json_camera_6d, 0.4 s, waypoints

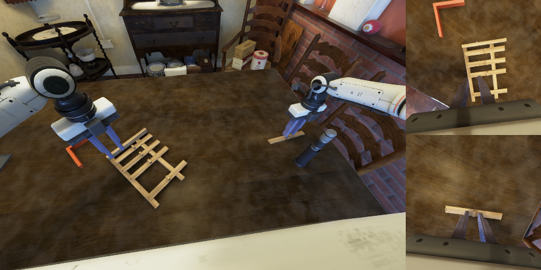R 396 -11 700, 0 61 79, 96 -23 17, 28. L -284 49 494, 0 61 80, 63 -62 47, 28. Base. Head -7 53. Camera 589, 0 -61 -80
{"right": {"position": [0.396, -0.011, 0.700], "rotation": [-0.291, -0.759, 0.582, 0.957, -0.232, 0.175], "gripper": 0.028}, "left": {"position": [-0.284, 0.049, 0.494], "rotation": [-0.774, -0.502, 0.386, 0.633, -0.616, 0.468], "gripper": 0.028}, "base": [0.000, 0.000, 0.000], "head": [-0.127, 0.920]}

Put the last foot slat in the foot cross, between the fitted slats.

{"right": {"position": [0.398, -0.005, 0.710], "rotation": [-0.291, -0.760, 0.582, 0.957, -0.232, 0.175], "gripper": 0.028}, "left": {"position": [-0.284, 0.049, 0.494], "rotation": [-0.774, -0.502, 0.386, 0.634, -0.616, 0.468], "gripper": 0.028}, "base": [0.000, 0.000, 0.000], "head": [-0.127, 0.920]}
